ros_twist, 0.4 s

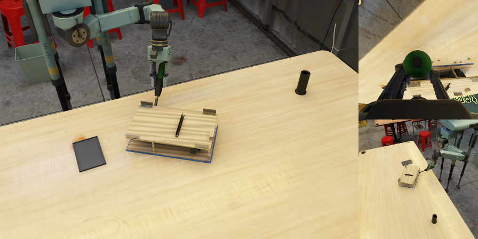R 551 280 852, 33 -17 -93, 57 82 5, 30. Base. Camera 1669 -11 1713, -69 23 -68, 34 94 -3

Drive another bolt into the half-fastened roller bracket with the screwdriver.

twist: {linear: {x: 0.000, y: 0.003, z: -0.006}, angular: {x: 0.00, y: 0.00, z: 0.00}}
gripper: {position: 0.001}
cmd_vel: {linear: {x: 0.000, y: 0.000}, angular: {z: 0.000}}
